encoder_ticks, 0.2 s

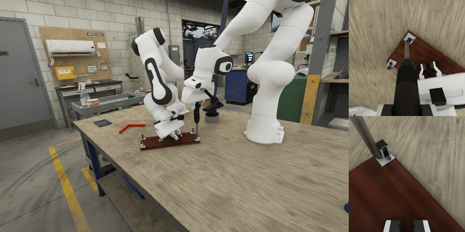R joints 10 37 38 129 90 16 25, 381 54 791, -16 66 -73, 97 26 3, 14. L joints 37 -27 3 171 27 29 -72, 314 135 958, 1 -25 -97, 100 0 1, 28. Camera 923 667 1168, -62 -72 -30, -74 67 -7
2160,2473,2484,3520,3073,2231,2334,14,2474,1744,2087,3990,2353,2376,1224,28

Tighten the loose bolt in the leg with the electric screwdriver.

2152,2484,2481,3519,3066,2252,2339,14,2481,1752,2084,3997,2361,2357,1217,0
